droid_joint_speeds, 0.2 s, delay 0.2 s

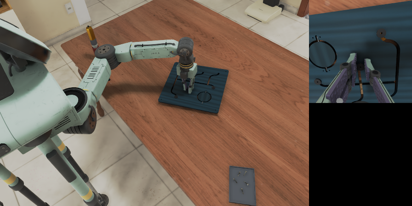R joints -49 89 84 95 -90 -94 106, 766 4 42, 1 -4 -100, -46 88 -4, 17. Torso joints 595. Base. Camera 178 -699 1014, 31 57 -76, 80 -58 -11

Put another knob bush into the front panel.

[0.00, 0.00, 0.00, 0.00, 0.00, 0.00, 0.00, 1.00, -0.001, 0.000, 0.000, 0.00]
